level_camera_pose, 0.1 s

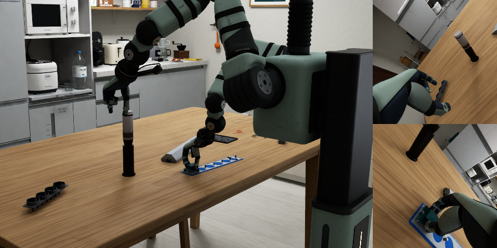R 23 539 1657, -2 100 1, -70 -2 71, 21, tips 12 22 104, 19 56 105, 5 55 104, -8 36 47. L -198 279 1367, 0 100 0, 76 0 -65, 32, tips 12 -9 104, 13 -70 106, 5 -37 62, -9 -34 56. Base. Camera 1326, 0 23 97, 100 -1 0
R506635664498600501430498571021t500500500i500500500m500500500r500500500 L450570592500600500576500435032t500500500i500500500m500500500r500500500 B500500500

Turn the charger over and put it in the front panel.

R506635665498600501432498573006t502510497i500496499m500495499 L451570592500600500576500435033t500499500
